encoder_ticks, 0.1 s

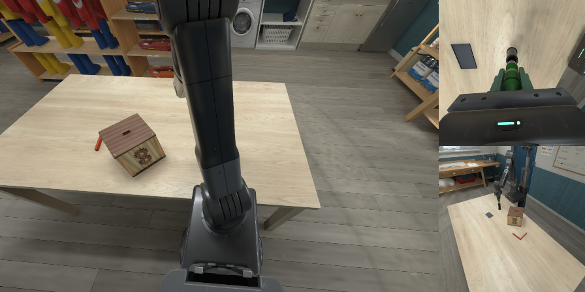R joints -26 25 109 0 46 -77, 415 99 192, 0 0 -100, -98 -20 0, 30. Torso joints 470. Base. Camera -96 5 742, 59 4 -81, 7 -100 0
1758,2333,3285,2051,2574,1177,30,470,0,0,2048

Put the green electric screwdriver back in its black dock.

1759,2362,3298,2052,2532,1175,14,470,0,0,2048
